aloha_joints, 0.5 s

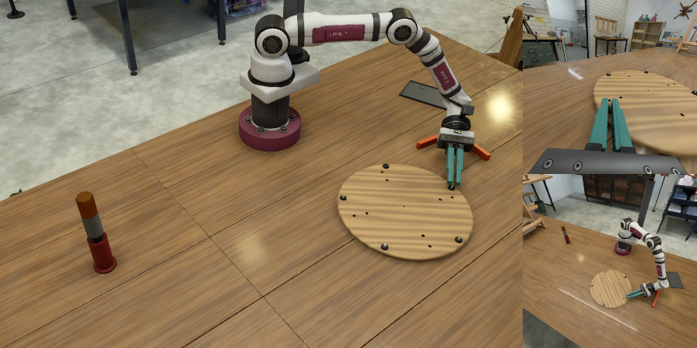R joints -53 79 65 -100 100 -66, 446 211 35, 61 -73 -29, -77 -64 0, 6. Camera 895 -709 867, -59 45 -67, 60 80 1
[-0.920, 1.384, 1.136, -1.751, 1.746, -1.153, 0.08]

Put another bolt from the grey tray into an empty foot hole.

[-0.920, 1.394, 1.127, -1.750, 1.743, -1.151, 0.07]
